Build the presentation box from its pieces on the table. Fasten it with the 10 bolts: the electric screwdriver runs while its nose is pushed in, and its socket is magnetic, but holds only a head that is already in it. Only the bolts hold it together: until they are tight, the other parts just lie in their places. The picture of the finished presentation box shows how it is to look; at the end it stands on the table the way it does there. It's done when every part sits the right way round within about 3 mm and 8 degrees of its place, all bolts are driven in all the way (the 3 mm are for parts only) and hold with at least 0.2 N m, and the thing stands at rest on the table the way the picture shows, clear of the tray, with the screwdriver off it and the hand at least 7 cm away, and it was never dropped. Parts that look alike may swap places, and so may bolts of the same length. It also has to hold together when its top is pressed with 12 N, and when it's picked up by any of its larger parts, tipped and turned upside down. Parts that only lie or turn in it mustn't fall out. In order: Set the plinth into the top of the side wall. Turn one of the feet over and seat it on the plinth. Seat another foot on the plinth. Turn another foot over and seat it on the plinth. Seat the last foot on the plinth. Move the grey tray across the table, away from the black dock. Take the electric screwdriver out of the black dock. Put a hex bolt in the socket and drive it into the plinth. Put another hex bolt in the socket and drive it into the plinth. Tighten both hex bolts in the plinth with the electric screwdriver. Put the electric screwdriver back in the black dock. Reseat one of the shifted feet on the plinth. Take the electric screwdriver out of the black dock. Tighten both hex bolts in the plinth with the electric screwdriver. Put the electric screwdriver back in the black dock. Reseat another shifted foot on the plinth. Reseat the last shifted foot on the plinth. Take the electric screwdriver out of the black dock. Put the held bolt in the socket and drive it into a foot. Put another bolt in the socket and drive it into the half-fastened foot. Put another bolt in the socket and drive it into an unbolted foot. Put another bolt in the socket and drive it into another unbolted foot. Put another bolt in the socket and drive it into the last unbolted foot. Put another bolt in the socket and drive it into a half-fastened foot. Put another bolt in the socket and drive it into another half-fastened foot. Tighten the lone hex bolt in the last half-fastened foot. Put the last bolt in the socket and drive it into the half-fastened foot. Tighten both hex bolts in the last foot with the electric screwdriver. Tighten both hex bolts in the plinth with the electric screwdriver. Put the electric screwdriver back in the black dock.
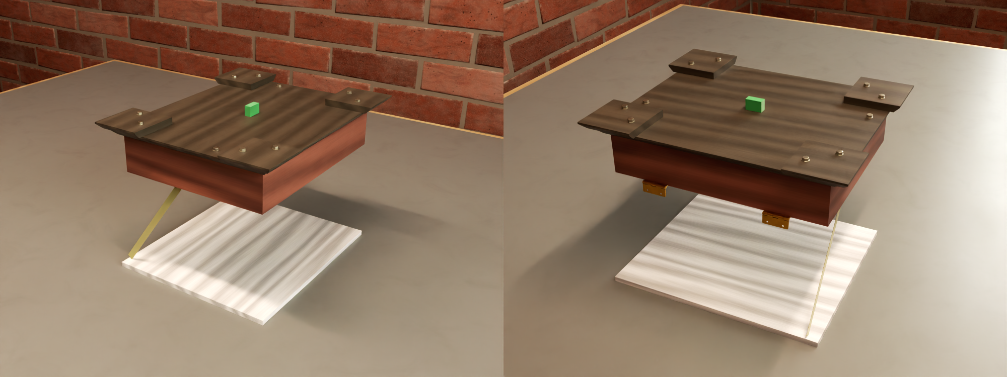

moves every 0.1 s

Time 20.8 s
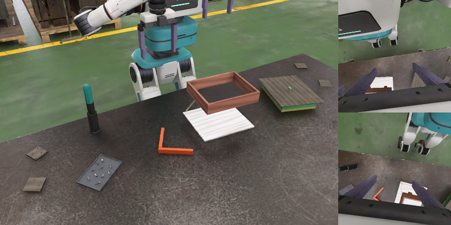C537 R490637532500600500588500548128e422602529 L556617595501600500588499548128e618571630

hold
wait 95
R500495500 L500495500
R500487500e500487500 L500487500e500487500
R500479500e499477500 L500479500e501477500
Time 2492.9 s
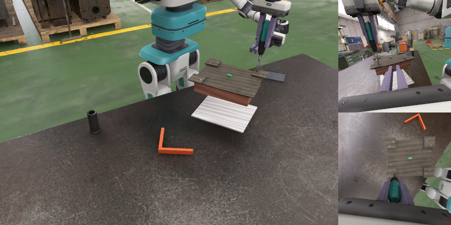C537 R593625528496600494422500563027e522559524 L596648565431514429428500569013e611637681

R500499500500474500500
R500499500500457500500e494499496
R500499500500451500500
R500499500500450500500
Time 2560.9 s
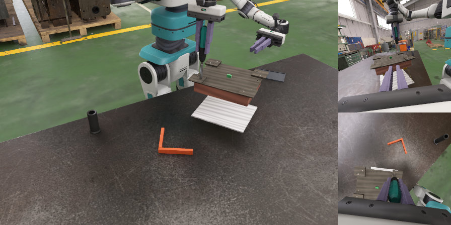C537 R532624511497600494414500552027e461567504 L596648565431514429428500569013e611637681

hold
R500500499
R500499499
R500497499500497500500
R501496500500494501500
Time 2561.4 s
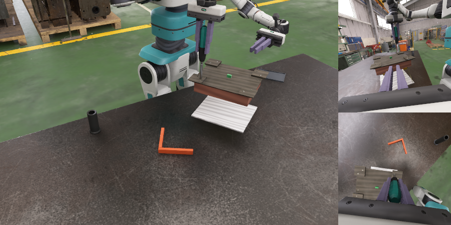C537 R532624511496600494413500549027e461568504 L596648565431514429428500569013e611637681

R501496500500484501500
R500497500501469502500
R499499500502459502500
R500500501503454503500
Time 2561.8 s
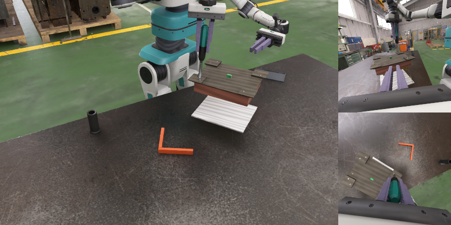C537 R531623511496600495400496501027e461568504 L596648565431514429428500569013e611637681

R500500501503451503500e502501500
R501499500503450502500
R500498499503451502500
R499499499503451502500
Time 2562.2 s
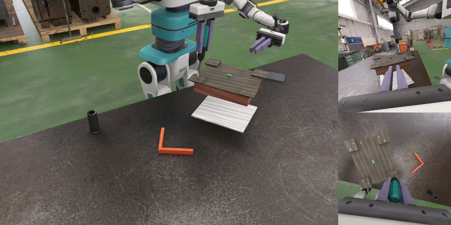C537 R532623511495600496427494432027e462570504 L596648565431514429428500569013e611637682

R500500500503451502500e501501499
R500499501503451502500
R500499501503450502500
R500500500503450502500
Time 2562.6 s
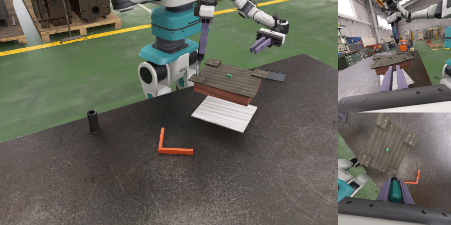C537 R532624511495600497494497400027e462571503 L596648565431514429428500569013e611637681

R500499500503451502500
R499499501503451502500e500501500
R499499501503451501500
R500499500504451501500
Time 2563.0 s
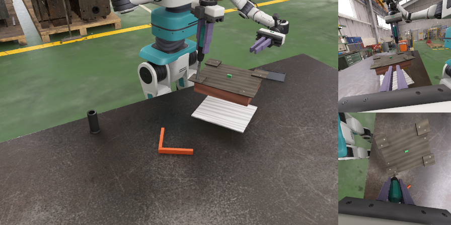C537 R532623511495600498564502423027e462572503 L596648565431514429428500569013e611637682

R500499499504450502500
R500499500503450502500e501500499
R500499500503451501500
R500499500504451501500
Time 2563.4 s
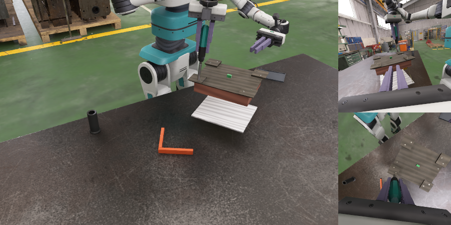C537 R532623511494600499599506489027e463573503 L596648565431514429428500569013e611636681

R500499499504451501500
R500499500504450500500
R500499500504450500500e500501500
R499500500503451501500
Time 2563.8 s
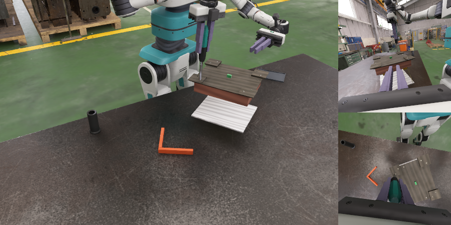C537 R532623511494600500579505560027e463575502 L596648565431514429428500569013e611637681

R500499501503451500500
R500499501504452500500
R499499500503460500500
R500500500502472500500e500499500
